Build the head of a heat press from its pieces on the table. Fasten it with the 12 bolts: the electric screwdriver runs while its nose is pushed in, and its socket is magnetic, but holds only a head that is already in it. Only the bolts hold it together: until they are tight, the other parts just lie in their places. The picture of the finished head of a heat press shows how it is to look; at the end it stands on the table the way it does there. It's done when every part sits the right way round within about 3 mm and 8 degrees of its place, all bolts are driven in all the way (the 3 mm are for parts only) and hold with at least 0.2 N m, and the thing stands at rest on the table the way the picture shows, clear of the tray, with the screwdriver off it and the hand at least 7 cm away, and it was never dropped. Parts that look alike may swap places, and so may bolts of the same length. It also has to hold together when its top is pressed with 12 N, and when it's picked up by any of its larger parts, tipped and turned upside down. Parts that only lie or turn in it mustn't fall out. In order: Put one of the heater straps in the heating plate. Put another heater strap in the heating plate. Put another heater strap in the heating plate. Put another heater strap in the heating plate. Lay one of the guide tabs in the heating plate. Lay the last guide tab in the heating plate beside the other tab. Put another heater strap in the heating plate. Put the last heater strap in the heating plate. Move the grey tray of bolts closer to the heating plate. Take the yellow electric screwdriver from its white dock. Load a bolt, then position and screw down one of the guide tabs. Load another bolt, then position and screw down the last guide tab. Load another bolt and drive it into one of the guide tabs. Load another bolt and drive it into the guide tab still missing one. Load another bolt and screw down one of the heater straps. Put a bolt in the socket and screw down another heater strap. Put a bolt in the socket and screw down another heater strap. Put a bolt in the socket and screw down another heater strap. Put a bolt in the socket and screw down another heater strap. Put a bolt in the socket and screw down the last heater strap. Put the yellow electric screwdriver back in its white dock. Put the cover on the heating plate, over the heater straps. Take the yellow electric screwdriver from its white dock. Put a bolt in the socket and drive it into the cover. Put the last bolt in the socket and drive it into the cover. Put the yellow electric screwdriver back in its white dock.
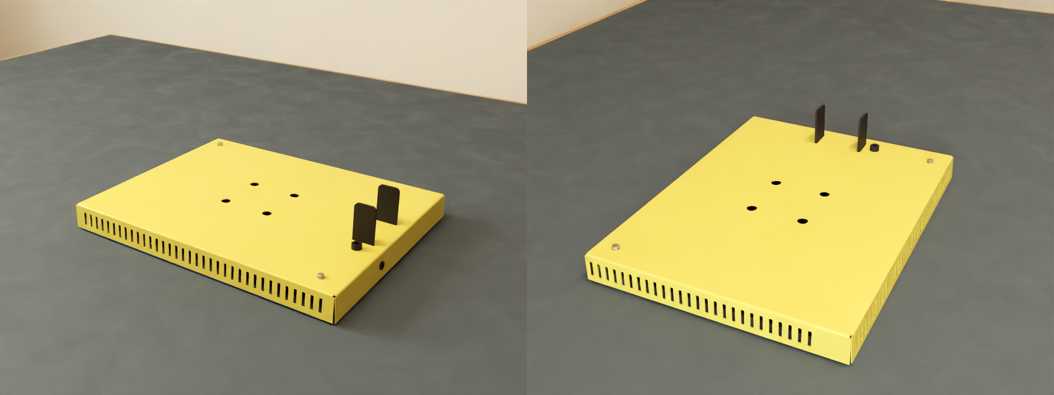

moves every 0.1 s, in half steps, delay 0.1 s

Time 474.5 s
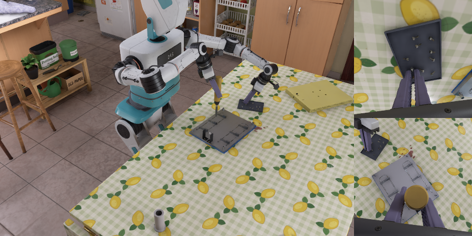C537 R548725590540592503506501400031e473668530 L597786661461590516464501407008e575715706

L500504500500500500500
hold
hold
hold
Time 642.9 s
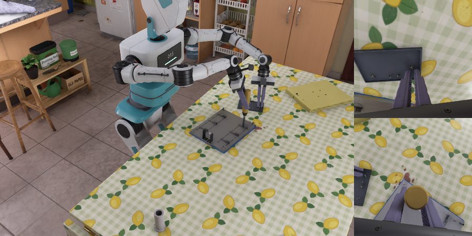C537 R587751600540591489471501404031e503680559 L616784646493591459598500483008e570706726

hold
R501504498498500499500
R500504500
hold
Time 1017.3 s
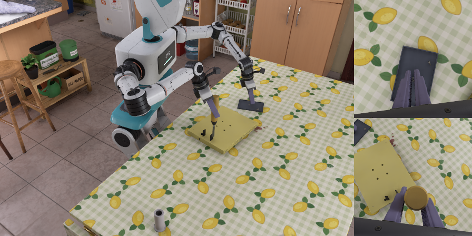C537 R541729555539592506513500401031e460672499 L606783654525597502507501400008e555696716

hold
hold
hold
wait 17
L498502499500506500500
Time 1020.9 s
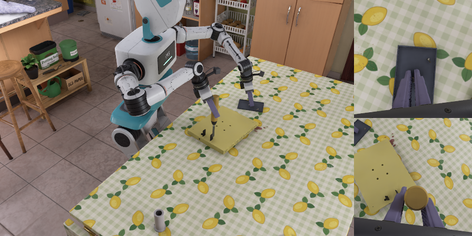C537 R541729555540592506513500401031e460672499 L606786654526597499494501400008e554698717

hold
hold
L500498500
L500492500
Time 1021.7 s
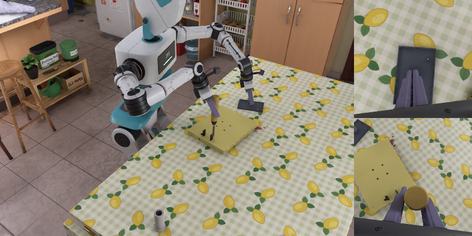C537 R541729555539592506513500401031e460672499 L606784654526597499494501400002e554697717

hold
hold
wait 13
R503496508500506500500 L499490497498500499500
R509492519500516500500 L496474494497498501500
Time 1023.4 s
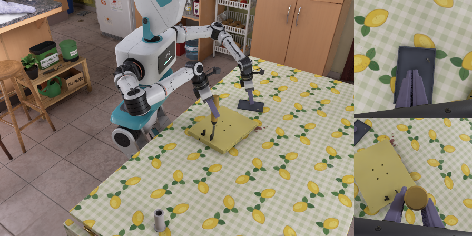C537 R541729555539592505512500401031e460672499 L606783654526597499494501400002e554697718

R519488537499530502500 L487468481489492504500
R528486554499542502500 L474472460478482510500
R532484565499550502500 L458480442468472518500
R534482566500554500500 L443486426461466524500e494504508
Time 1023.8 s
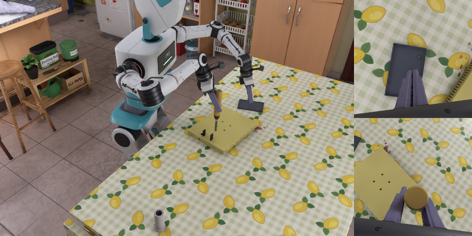C537 R546726565538592495487500401031e473667505 L602777647521597490504489401002e553695719

R530484559501550498500 L435490419457462529500
R526490551502542496500 L434492416458462531500
R517500536502528496500 L438492418460464537500
R509512519499514497500 L441490417462464540500
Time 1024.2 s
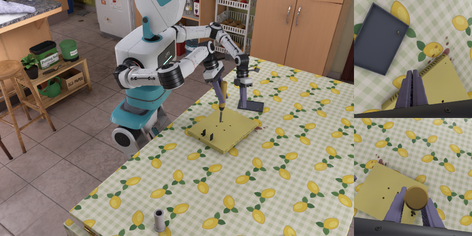C537 R552724575535592483456500410031e491659522 L589775632508594467532466412002e552698721

R504514506501506498500 L441490417464466541500e500522496
Re500500504 L438490413465468544500
R500500500500500500500 L434488412468470547500
L434488412469472550500
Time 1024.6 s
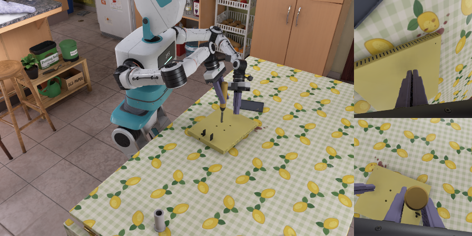C537 R554726578534592481449501414031e494660525 L574773611489580441569463438002e552703719

L434488412472474553500
L435486414474476554500
L442482419478480549500e498542471
L451480428481486542500
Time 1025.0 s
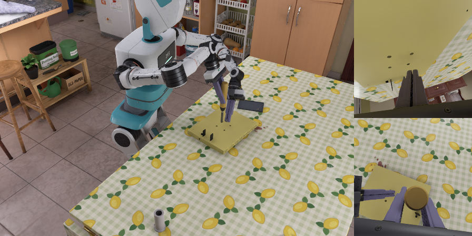C537 R554727578534592480450500414031e494660526 L560770592474559423590485459002e552713714

L463480440487492529500
L478482455494496515500
L490486474
L496494489
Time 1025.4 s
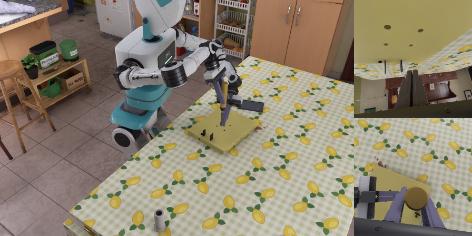C537 R554727578534592480450500414031e494660526 L553766580469547418593500464002e552719707

L499496497500500500500
hold
hold
hold
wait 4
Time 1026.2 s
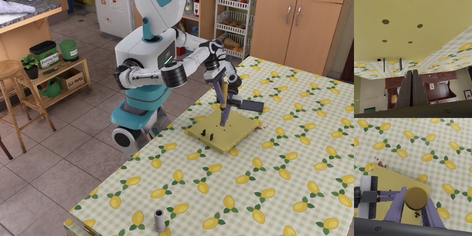C537 R554727578534592480450500414031e494660526 L553765580469548418593500464002e553719706

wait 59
L497498501
L496496500
L496494500
L497494501
R498496499500514500500 L499492502
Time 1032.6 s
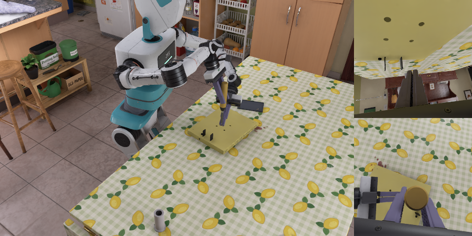C537 R554727578534592480450500414031e494660526 L552764580469548418593500464002e553718706

R497496497500538500500 L499490502
R497496497500554500500 L499490502
R497498497500560500500
R497498497500560500500
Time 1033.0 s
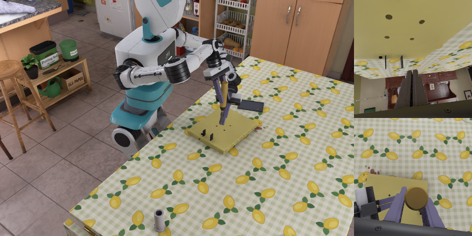C537 R553726577526592471426500433031e497658531 L552763580469548418593500464002e553717707

R496500498500558500500e519492541
R496502498499558497500
R496500498499558497500
R496500498501558498500e512492536
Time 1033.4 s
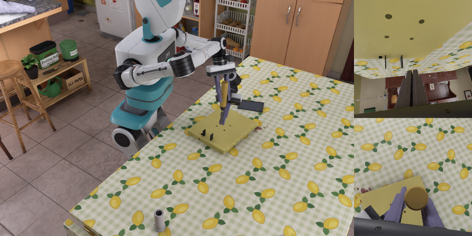C537 R553726577513592463406500467031e502657540 L552763580469548418593500464002e553717707

R495502498498558499500e507484538
R496500500498558499500
R496500500499558497500e505488533
R496500500499544497500
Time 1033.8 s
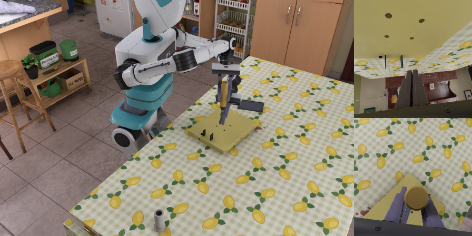C537 R551726576493592462402499517031e505656548 L552763580469548418593500464002e553717707

R497500501498520499500
R500500500
R501500498500500500500
hold
